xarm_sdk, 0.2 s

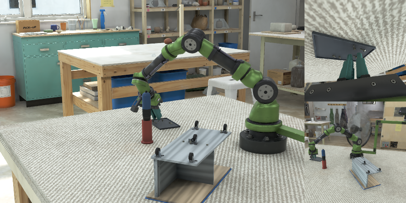R 185 -469 38, -50 -26 -83, 46 -89 0, 12. Camera 1087 1149 540, -46 -85 -23, -88 48 -2
arm.set_servo_cartesian([184.5, -469.3, 37.7, -179.8, 34.1, 27.8])
arm.set_gripper_position(110)

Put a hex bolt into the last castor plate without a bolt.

arm.set_servo_cartesian([185.5, -471.0, 35.7, -180.1, 33.9, 27.7])
